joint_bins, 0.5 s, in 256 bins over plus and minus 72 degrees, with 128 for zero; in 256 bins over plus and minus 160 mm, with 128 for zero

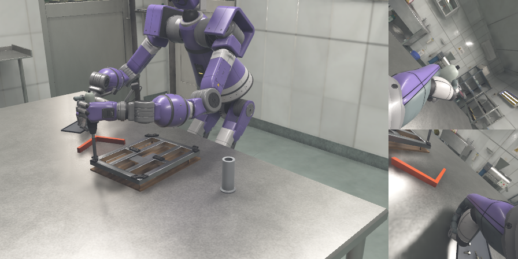R joints 44 38 -25 108 31 -67 18, 516 -200 -4, 0 0 -100, 97 26 0, 0, tips 18 39 106, 19 52 108, 6 44 70, -10 41 63. L joints 70 14 -12 63 100 -35 13, 729 93 232, 25 -97 6, -97 -25 -5, 0, tips 35 -64 103, 20 -38 67, 5 -38 67, -9 -34 61. Torso joints 385. Base. Camera 1412 1287 636, -67 -65 -35, -69 72 -1

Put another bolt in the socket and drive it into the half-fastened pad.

132 130 128 132 134 123 126 1 128 128 128 128 128 128 128 128 128 128 128 128 127 127 129 126 129 127 124 0 128 128 128 128 128 128 128 128 128 128 128 128 128 128 128 128
